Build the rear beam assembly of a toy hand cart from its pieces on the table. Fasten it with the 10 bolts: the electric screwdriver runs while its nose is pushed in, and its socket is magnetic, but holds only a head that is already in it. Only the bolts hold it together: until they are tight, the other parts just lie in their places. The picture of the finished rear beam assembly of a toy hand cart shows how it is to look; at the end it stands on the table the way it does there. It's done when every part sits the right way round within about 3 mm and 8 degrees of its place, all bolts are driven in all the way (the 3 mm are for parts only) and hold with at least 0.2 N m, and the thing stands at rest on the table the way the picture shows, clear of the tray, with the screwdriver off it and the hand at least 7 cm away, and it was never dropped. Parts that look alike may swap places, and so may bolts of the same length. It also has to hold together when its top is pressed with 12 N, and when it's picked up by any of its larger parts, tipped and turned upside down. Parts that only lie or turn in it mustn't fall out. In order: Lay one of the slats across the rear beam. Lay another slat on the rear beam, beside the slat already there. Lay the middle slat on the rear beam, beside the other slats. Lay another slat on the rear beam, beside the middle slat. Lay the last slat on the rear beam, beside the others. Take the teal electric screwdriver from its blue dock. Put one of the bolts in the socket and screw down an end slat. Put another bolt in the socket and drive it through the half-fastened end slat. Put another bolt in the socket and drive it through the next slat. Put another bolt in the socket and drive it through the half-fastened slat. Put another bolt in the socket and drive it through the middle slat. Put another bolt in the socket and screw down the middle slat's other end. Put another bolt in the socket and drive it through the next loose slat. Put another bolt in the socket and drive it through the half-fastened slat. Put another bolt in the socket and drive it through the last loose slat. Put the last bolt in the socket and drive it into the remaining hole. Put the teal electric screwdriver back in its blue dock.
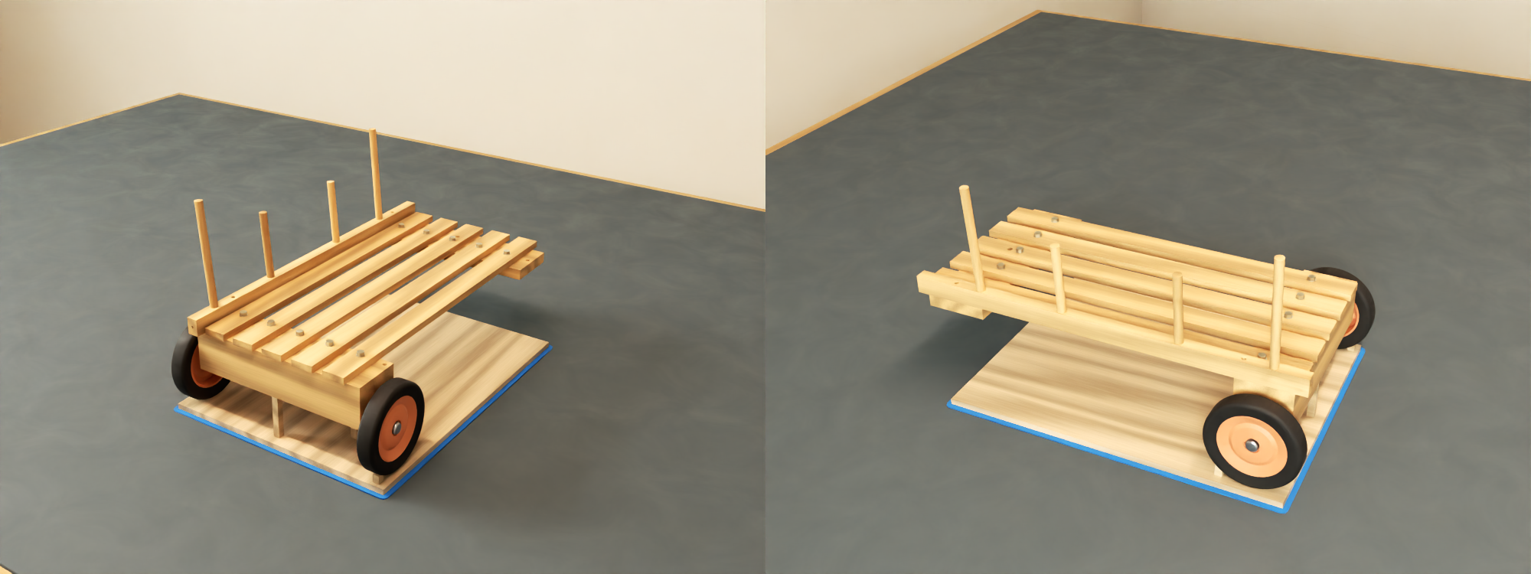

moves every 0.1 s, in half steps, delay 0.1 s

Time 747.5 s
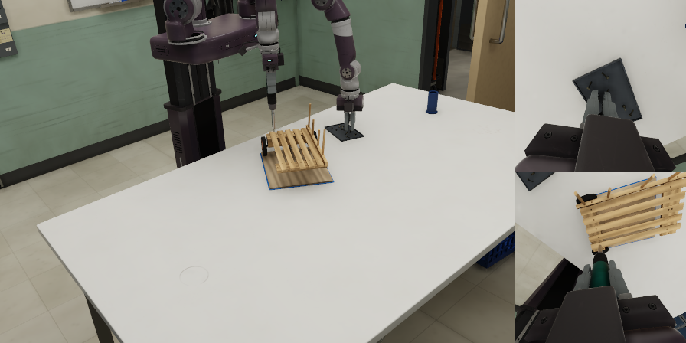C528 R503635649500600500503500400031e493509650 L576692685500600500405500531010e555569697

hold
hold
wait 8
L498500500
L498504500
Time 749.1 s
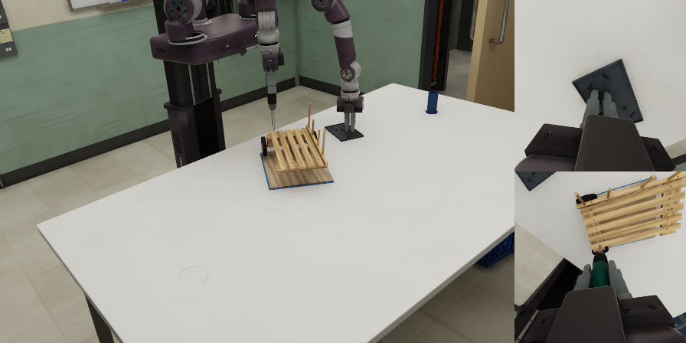C528 R503635649500600500503500400031e493509650 L576694685500600500405500531010e555570697

L498506500
L498506500
L498498501
hold
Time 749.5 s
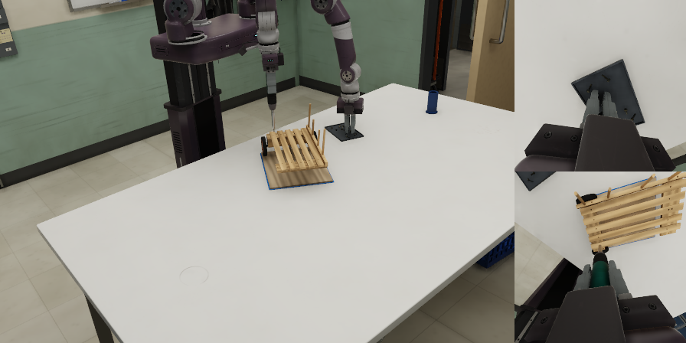C528 R502635649500600500503500400031e493509650 L576695685500600500405501531010e555572697

L498498500
hold
hold
hold
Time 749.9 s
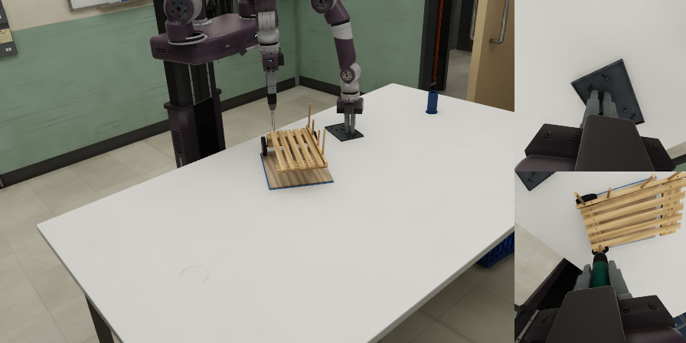C528 R503635649500600500503500400031e493509650 L576695685500600500405500531010e555572697

hold
hold
hold
L498494500
L498492500
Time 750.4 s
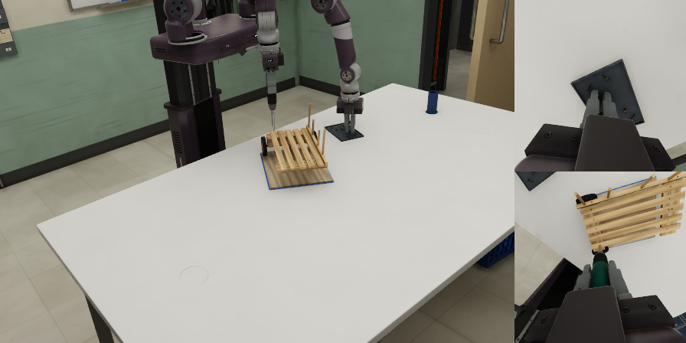C528 R503635649500600500503500400031e493509650 L576695685500600500405500531010e555572697

L498488500
L498488501
L498488501
hold
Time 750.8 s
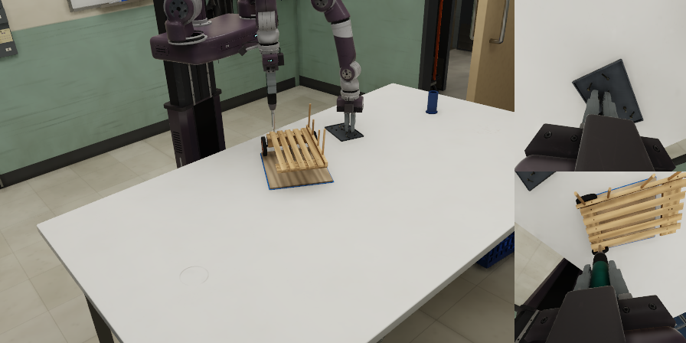C528 R503635649500600500503500400031e493509650 L576693685500600500405500531010e555570696

L498494500
hold
hold
hold
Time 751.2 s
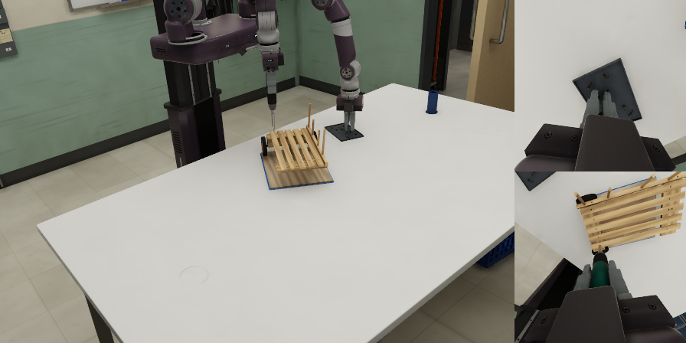C528 R503635649500600500503500400031e493509650 L576692685500600500405500531010e555569696

hold
hold
hold
hold
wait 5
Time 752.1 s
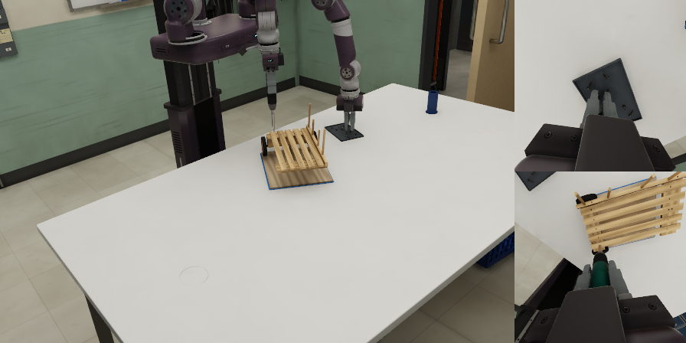C528 R503635649500600500503500400031e493509650 L576692685500600500405500531010e555569696

hold
hold
hold
hold
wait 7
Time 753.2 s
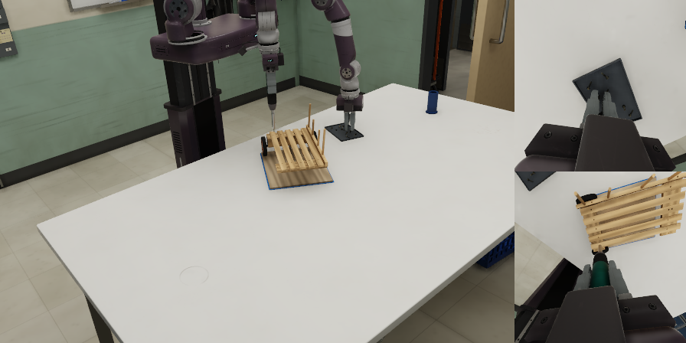C528 R503635649500600500503500400031e493509650 L576692685500600500405500531010e555569696

hold
hold
hold
hold
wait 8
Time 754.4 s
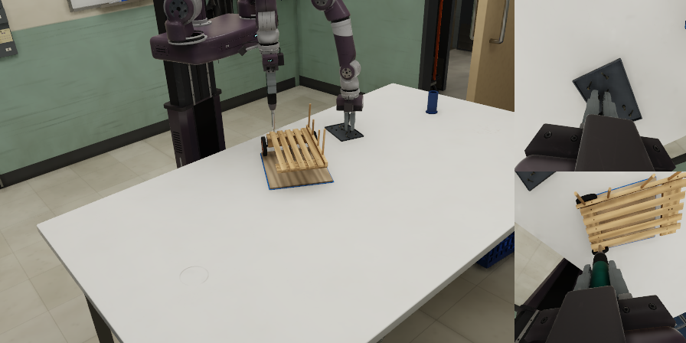C528 R503635649500600500503500400031e493509650 L576692685500600500405500531010e555569696

hold
hold
hold
hold
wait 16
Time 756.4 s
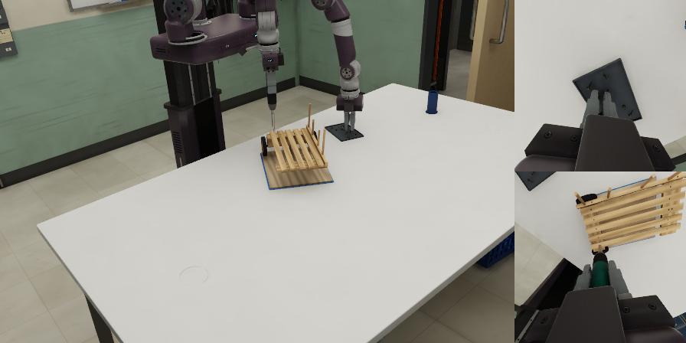C528 R503635649500600500503500400031e493509650 L576692685500600500405500531010e555569696

hold
hold
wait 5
L498502500
L498504500
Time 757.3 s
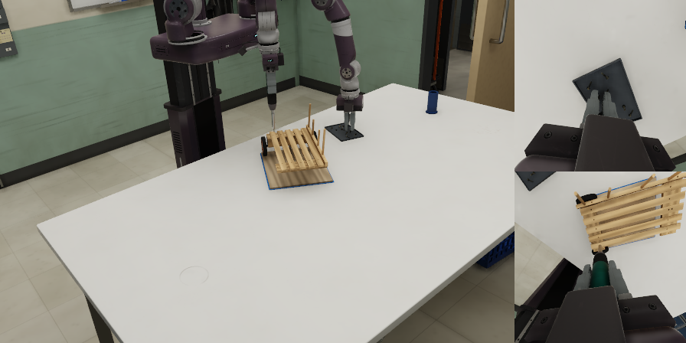C528 R503635649500600500503500400031e493509650 L576692685500600500405500531010e555569696

L498506500
L500506502
L498508501
L498506501
